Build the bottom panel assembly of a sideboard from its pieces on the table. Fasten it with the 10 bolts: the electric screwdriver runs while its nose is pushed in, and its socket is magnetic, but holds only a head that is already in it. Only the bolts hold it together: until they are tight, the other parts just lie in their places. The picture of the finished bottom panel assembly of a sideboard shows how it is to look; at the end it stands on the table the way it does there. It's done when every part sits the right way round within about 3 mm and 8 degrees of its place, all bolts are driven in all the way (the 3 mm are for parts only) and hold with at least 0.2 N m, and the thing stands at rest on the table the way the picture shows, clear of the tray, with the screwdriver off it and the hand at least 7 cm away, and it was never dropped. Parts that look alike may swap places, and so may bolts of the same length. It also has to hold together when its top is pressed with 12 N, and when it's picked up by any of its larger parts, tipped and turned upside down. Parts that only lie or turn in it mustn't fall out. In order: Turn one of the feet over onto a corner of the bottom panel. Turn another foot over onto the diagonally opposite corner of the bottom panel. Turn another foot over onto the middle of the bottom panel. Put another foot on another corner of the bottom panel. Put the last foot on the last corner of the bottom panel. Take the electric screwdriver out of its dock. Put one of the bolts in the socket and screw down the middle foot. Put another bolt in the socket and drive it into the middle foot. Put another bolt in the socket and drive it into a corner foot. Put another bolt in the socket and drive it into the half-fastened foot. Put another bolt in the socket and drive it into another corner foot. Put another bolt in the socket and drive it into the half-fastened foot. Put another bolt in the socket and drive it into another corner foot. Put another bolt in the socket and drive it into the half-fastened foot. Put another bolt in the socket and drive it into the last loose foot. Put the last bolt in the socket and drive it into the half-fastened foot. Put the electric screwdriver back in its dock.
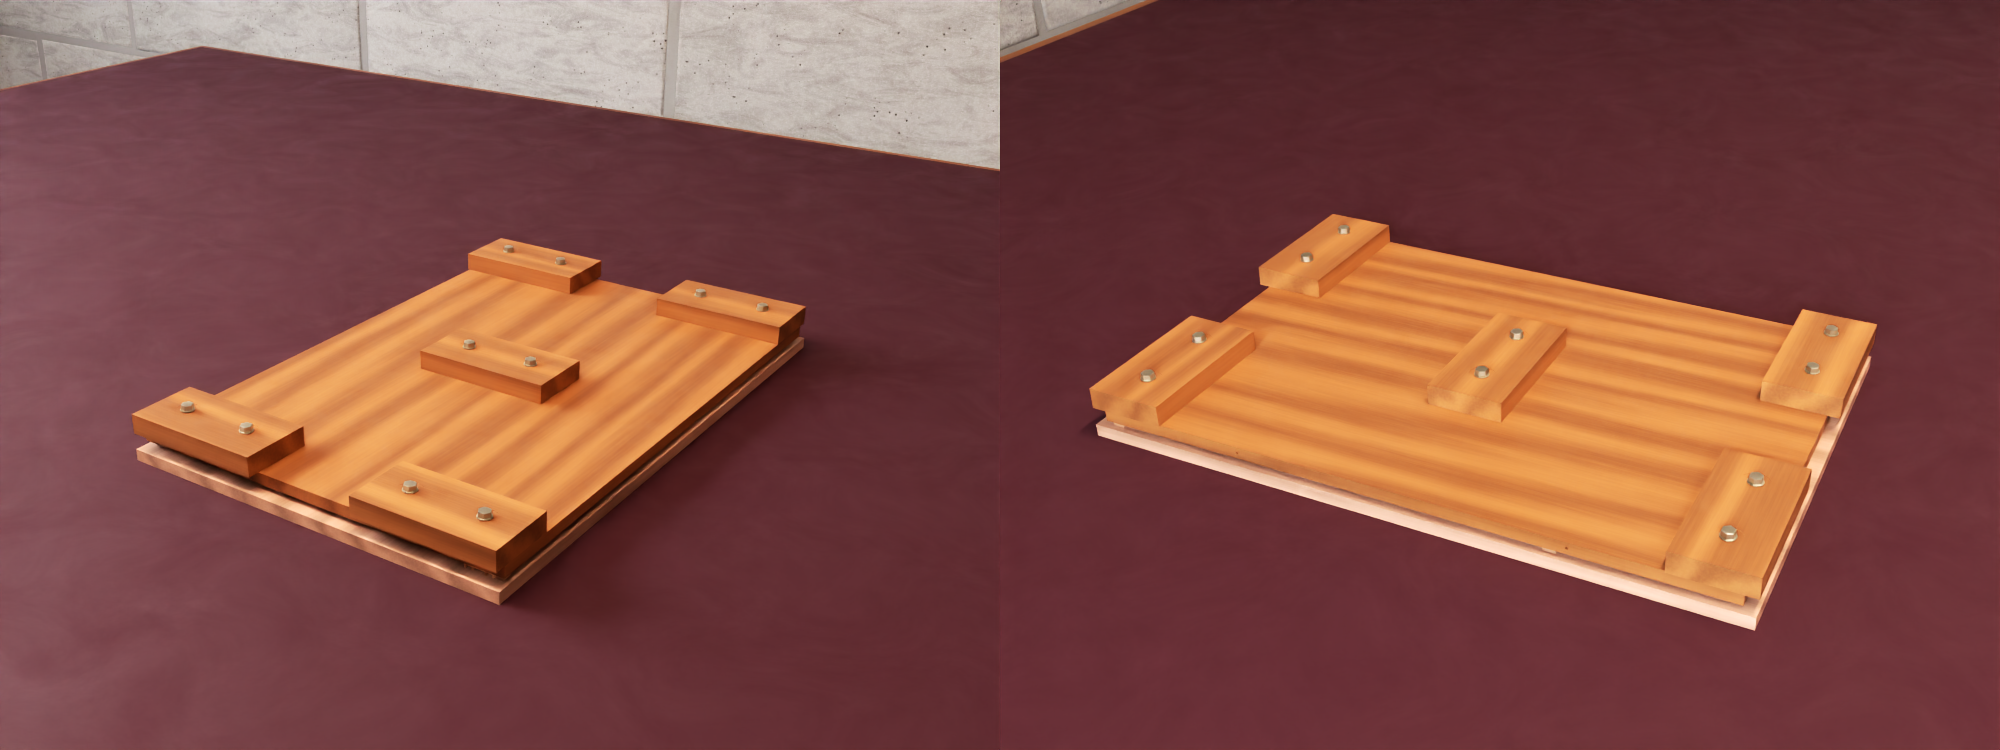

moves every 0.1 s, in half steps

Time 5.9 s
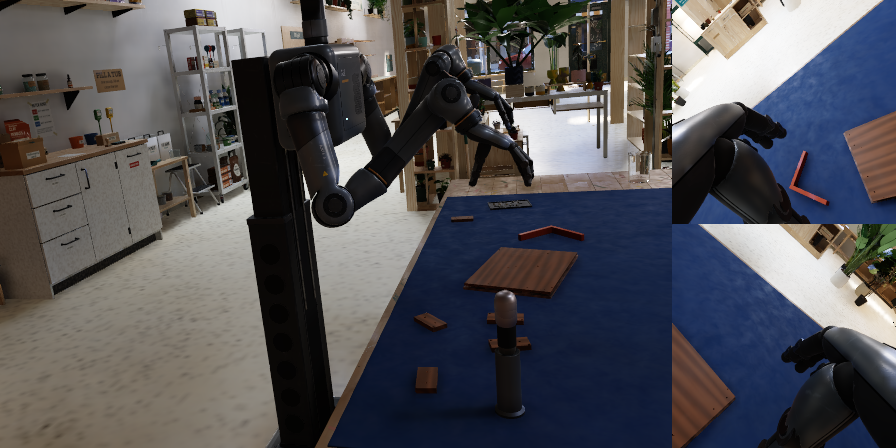C514 R584571585499600499596500472096t517487622i529606624m506607625r482607621e490575580 L602551680499600501404499529096t517513622i529394623m506393625r482393621e533574718

hold
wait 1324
R500506500 L500506500
R500520500e500520500 L500520500e500520500
R500534500e502538499 L500534500e504538499
R500540500e504546499 L500540500e506544498
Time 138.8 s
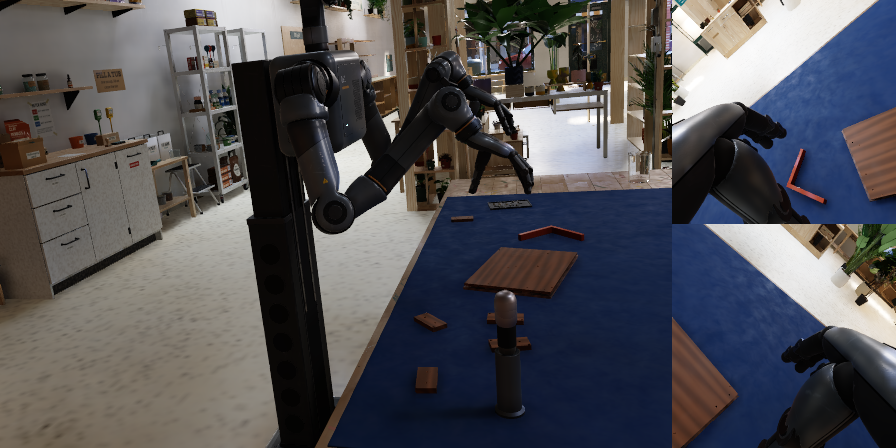C514 R584576585499600499596500472096t517487622i529606623m506607625r482607621e490579580 L601557680499600501404499529096t517513622i529394623m506393625r482393621e533578718

R502534499e502538499 L502534499e502538499
R500522500 L500522500
hold
hold
hold
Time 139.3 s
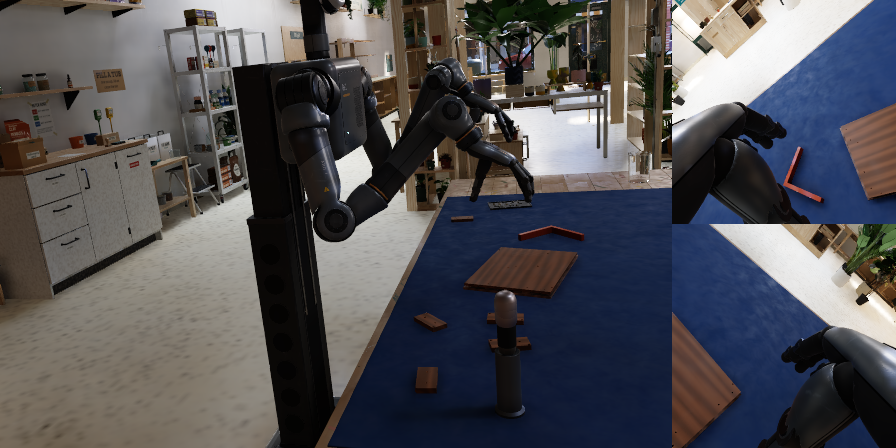C514 R584580585499600499596500472096t517487622i529606623m506607625r482607621e490584580 L601560680499600501404499529096t517513622i529394623m506393625r482393621e533582718

hold
hold
hold
hold
hold
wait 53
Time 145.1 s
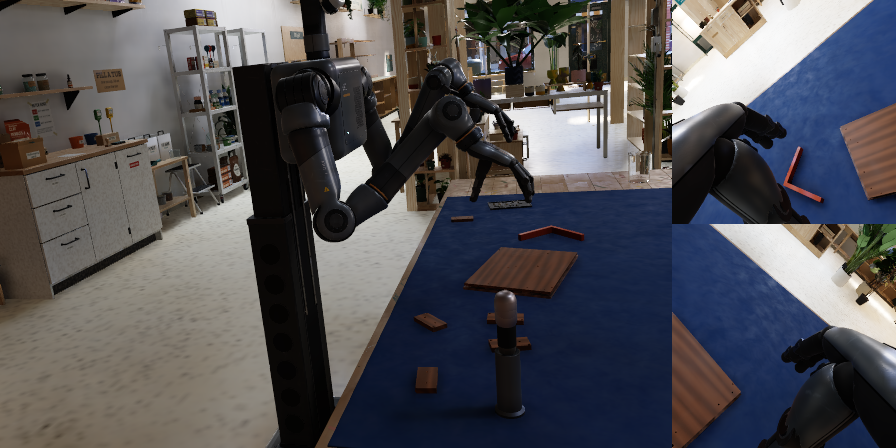C514 R584580585499600499596500472096t517487622i529606623m506607625r482607621e490584580 L602560680499600501404499529096t517513622i529394623m506393625r482393621e533582718

Lr501513502
Lr504545493
Lr505561469
Lr503549451
Lr501523454
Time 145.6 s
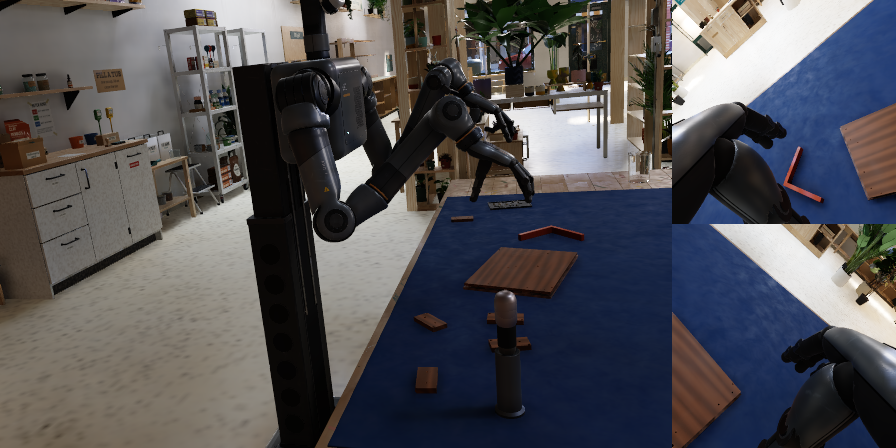C514 R584580585499600499596500472096t517487622i529606623m506607625r482607621e490584580 L602560680499600501404499529096t517513622i529394623m506393625r487458584e533582718

hold
Lr500501491
Lr500500497
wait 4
Rr501494501
Rr503467498
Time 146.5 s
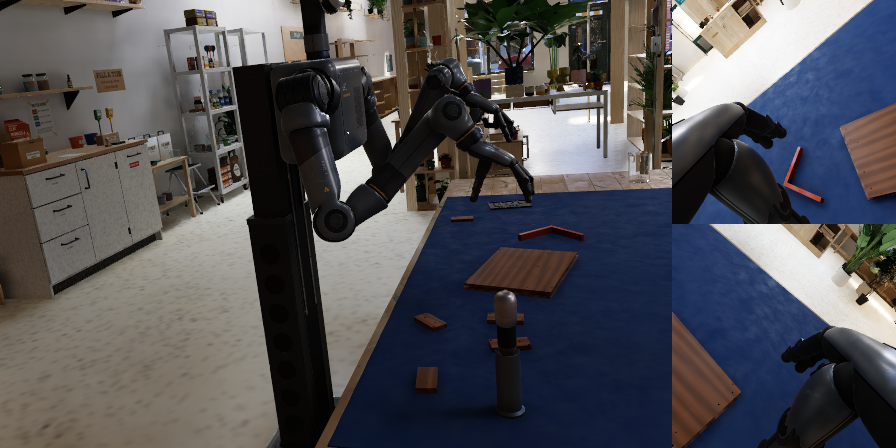C514 R584580585499600499596500472096t517487622i529606623m506607625r482606621e490584580 L602560680499600501404499529096t517513622i529394623m506393625r487460567e533582718

Rr505439475
Rr504444454
Rr502469451
Rr500492472
Rr500498491
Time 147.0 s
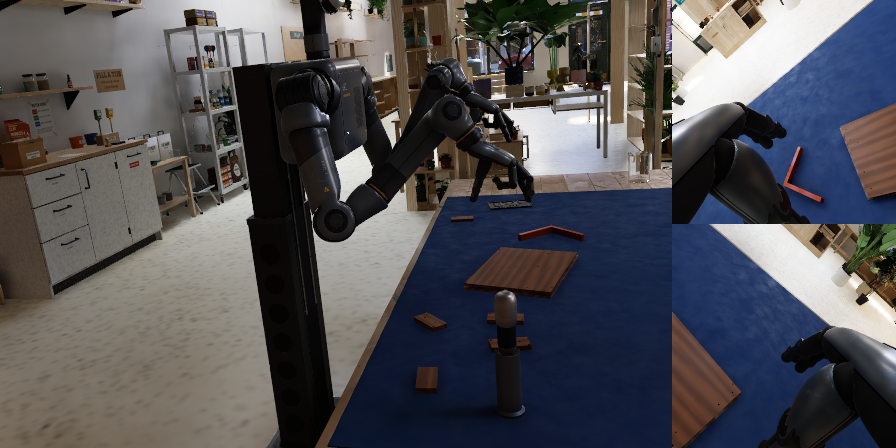C514 R584580585499600499596500472096t517487622i529606623m506607625r487541572e490584580 L602560680499600501404499529096t517513622i529394623m506393625r487460567e533582718

Rr500500495
hold
hold
Rr500500499
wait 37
Rt500501500i500499500m500499500
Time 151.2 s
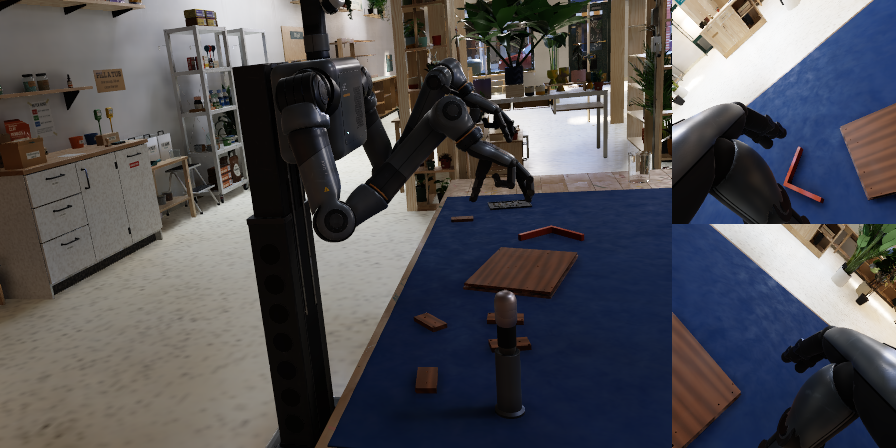C514 R584580585499600499596500472096t517487622i529606624m506607625r487540567e490584580 L602560680499600501404499529096t517513622i529394623m506393625r487460567e533582718

R495506498500498500500t500506502i499494501m500493500
R486514492500494500500t500512502i499489501m500488500
R471528485500488500500t500514502i499486501m500488500
R455544479500480500500t500511500i499488500m500488500
R443560468500474500500t500509499i499489500m500488500
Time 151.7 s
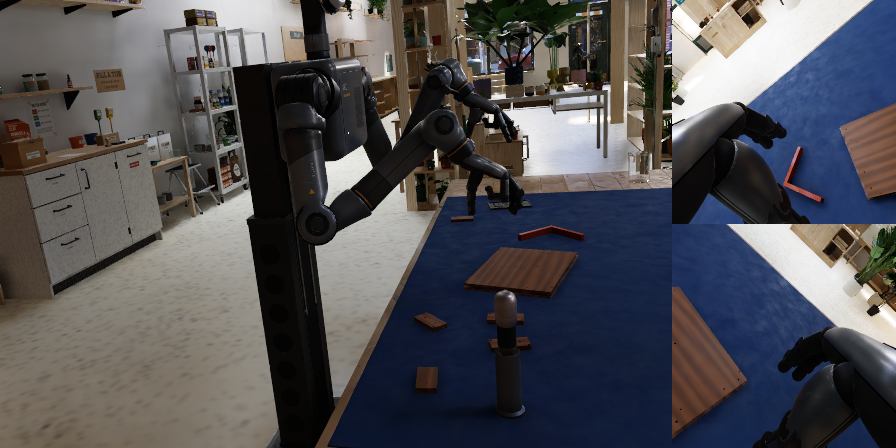C514 R577588581499600499599501484071t517503624i527589625m506591625r487540567e480584578 L602560680499600501404499529096t517513622i529394623m506393625r487460567e533582718

R434570461500470500500t500509499i499489500m500488500
R430572458500468500500t500512500i499494500m500489500
R432570455500468500500t500505500i500495500m500495500
R432568457502468499500t500504500i500496500m500496500e410470487
R432568457502470499500t500499500i500499500m500499500
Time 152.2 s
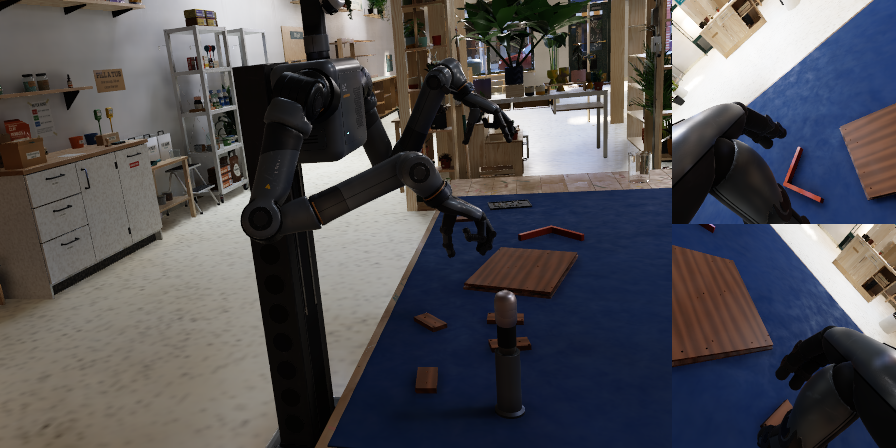C514 R559607569500600499599500514049t517513624i526579625m506579625r487540567e452578574 L601561680499600501404499529096t517513622i529394623m506393625r487460567e533583718

R430568456500470500500t500511499i500495499m500494499r500500499 L500500500
R426568453500468500500t501524496i499489498m500488497r500500497
R430570456500470500500t502530493i499485497m500486496
R437568464500474500500t500493501i500503501m500504501r500500501
R450562474500480500500e477478491
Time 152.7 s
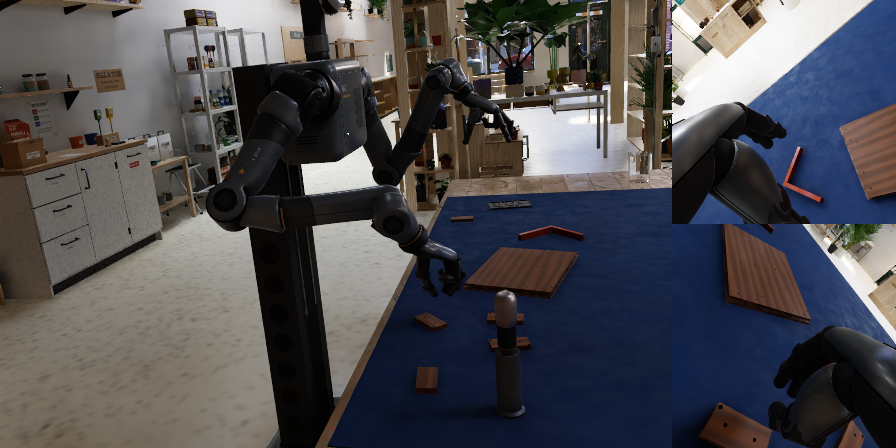C514 R541625558500600499592500539025t518530622i526571624m506571623r487540565e436567568 L601560679499600501404499529096t517513622i529394623m506393625r487460567e533583718

R463552482500484500500
R479538491
R492524497499496503500
Ri500501500
R501502502
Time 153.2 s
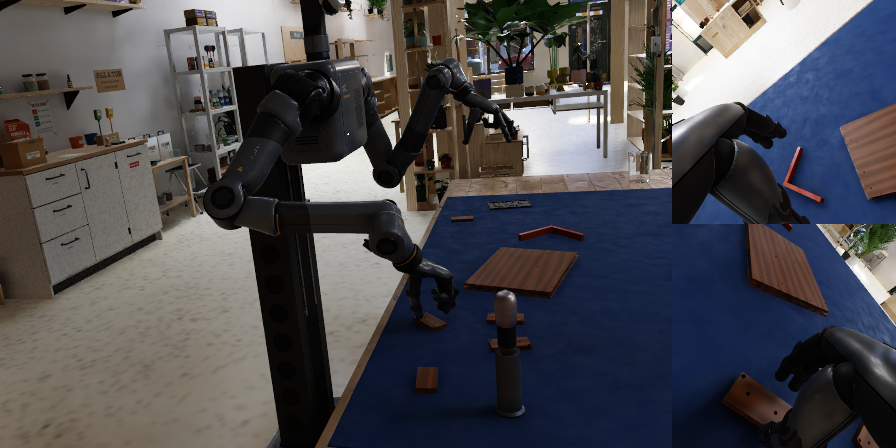C514 R538632556500600499589501545045t517516624i526578625m506577625r487540567e435565568 L601560679499600501404499529096t517513622i529394623m506393625r487460567e533583718

hold
R500500500
hold
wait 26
R501502502
R500504504
